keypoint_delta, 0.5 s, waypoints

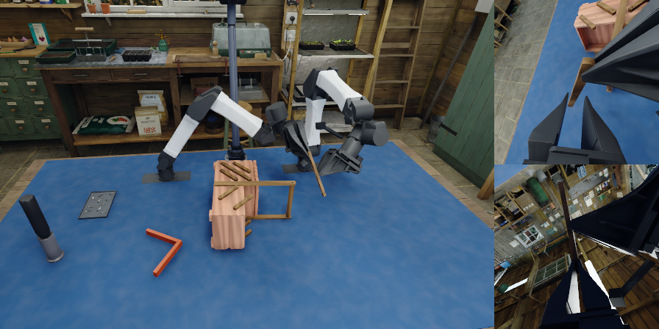R 204 485 784, 27 -18 -95, 91 -26 31, 6. L 238 525 759, -54 69 -49, -15 50 85, 28. Camera 744, 1 55 83, 100 -2 0

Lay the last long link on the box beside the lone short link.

R500500500506499502494502498 L498503497506488478500509515
